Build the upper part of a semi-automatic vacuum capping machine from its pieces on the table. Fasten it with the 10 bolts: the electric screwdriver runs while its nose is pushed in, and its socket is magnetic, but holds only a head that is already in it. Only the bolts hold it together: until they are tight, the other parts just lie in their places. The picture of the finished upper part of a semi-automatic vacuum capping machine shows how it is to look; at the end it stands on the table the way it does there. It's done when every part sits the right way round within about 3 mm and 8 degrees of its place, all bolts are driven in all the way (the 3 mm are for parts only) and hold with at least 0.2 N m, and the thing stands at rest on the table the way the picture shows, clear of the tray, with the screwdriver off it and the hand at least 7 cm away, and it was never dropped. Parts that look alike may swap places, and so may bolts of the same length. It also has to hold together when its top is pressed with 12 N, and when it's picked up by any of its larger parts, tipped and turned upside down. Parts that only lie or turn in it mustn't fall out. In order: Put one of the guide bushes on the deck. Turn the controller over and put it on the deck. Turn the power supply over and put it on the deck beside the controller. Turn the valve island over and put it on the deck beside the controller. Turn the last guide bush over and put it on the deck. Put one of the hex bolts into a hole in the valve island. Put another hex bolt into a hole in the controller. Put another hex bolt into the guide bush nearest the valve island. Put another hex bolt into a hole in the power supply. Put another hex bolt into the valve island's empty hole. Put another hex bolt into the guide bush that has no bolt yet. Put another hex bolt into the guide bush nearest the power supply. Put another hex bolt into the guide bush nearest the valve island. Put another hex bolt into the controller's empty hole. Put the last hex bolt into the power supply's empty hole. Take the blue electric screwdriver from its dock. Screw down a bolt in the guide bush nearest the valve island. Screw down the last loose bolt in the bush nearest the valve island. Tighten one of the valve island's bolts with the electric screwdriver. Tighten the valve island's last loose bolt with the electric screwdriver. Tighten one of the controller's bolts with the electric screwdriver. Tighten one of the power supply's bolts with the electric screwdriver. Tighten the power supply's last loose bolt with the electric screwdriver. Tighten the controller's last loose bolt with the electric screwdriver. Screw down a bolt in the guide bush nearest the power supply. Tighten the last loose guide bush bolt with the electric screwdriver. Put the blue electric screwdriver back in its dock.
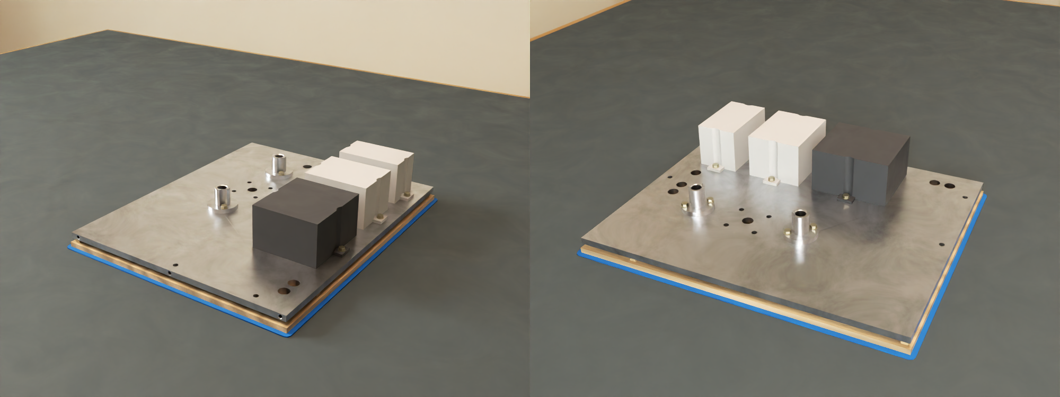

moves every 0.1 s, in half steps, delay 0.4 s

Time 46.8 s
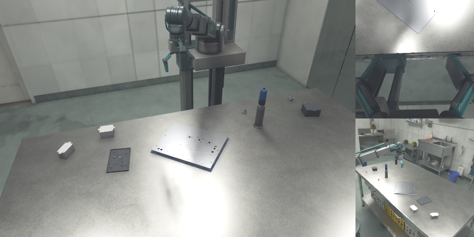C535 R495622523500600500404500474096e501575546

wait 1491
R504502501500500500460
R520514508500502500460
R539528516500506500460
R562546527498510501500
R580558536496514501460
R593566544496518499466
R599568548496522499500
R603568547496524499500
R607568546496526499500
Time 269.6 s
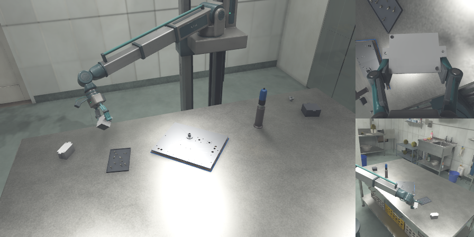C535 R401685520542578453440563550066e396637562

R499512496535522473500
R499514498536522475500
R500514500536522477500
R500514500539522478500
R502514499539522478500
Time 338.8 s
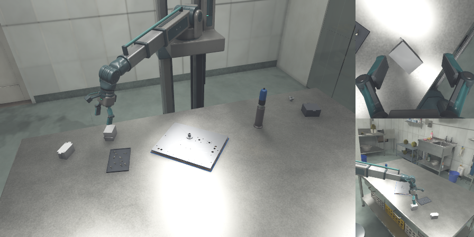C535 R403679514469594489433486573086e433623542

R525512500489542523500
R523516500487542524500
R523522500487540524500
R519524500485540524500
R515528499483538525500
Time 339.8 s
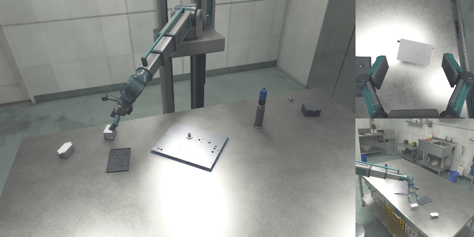C535 R412686514438579503492490599086e455636536

R477564501
R481552500
R489530499
R496514499
hold
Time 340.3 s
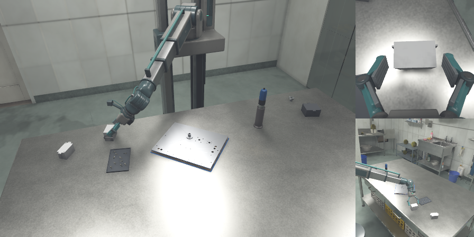C535 R409697515430572506509500600086e456649534

R500500500500500500471
hold
R500500500
hold
hold
R499502498500500500500
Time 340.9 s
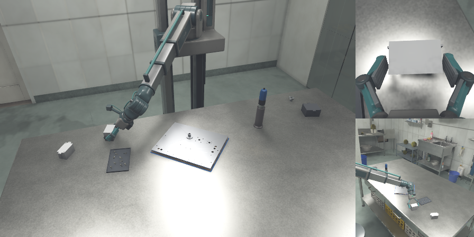C535 R408701515430572506509500600086e455653534

hold
hold
hold
hold
hold
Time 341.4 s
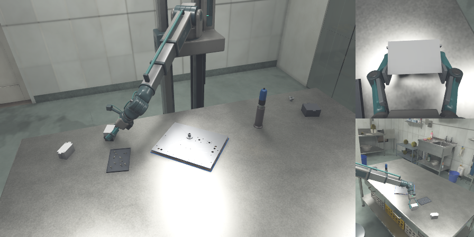C535 R408701515430572506509500600065e455653534

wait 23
R499490498
R499466498497500499500
R509440495494502496500
R534426488487502487500
R564428476480502479500
R591444464477502470500
R606458457474504462500
R612472455477504457500
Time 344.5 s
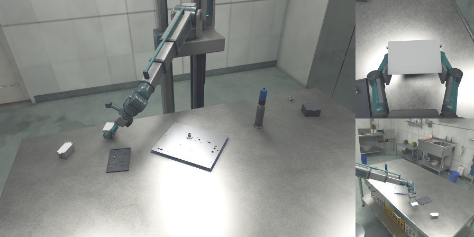C535 R409693514432574504509503600065e456645534

R610480456476504455500
R607484455478504455500
R603488456480504454500
R599490455482504453500
R598490458482504453500
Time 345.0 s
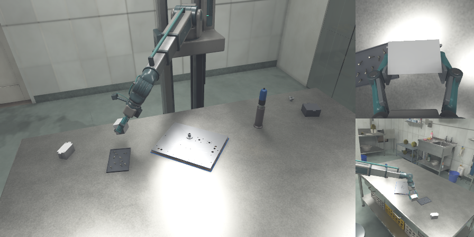C535 R429684506453588492514516598065e463631534

R596492460484504453500
R596494460484504453500
R596494460486504452500
R596492460487506450500
R596490460489506449500
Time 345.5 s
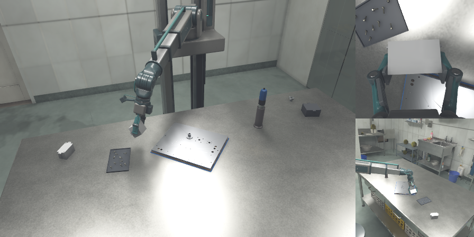C535 R450682497483597481524523594065e467624532

R598492460489504449500
R602494459489504451500
R604498458491502450500
R606498457493502449500
R610500456493502449500
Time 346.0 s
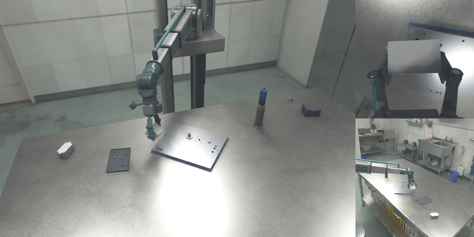C535 R469681489515595472535521591065e468624529

R613506455496502451500
R612514457499500454500
R599528462501500460500
R581542470503500465500
R551558482504500475500
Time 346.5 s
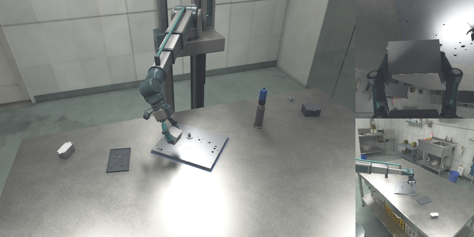C535 R491681480546582467542512590065e472630523

R525564492503502484500
R506562498
R500548500
R498528501
hold
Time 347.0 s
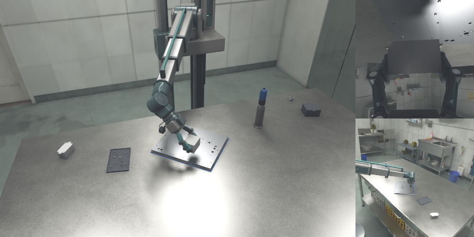C535 R507690475563571468544501590065e476644516

hold
hold
hold
hold
hold
